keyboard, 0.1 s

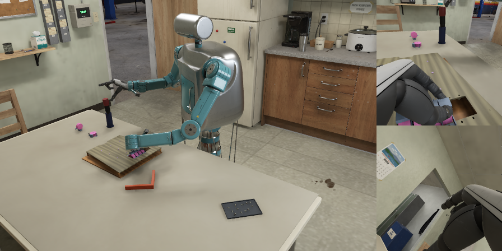R -517 643 1859, -82 48 -32, -45 -88 -17, 72, tips 15 -13 123, 15 105 124, 6 44 74. L -283 842 1513, 39 73 56, 80 3 -60, 2, tips 16 -33 124, 17 -56 124, 6 -44 66. Base. Camera 899, -1 43 90, 100 3 0

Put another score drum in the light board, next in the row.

L> thumb -1 4 1 index -1 -4 1
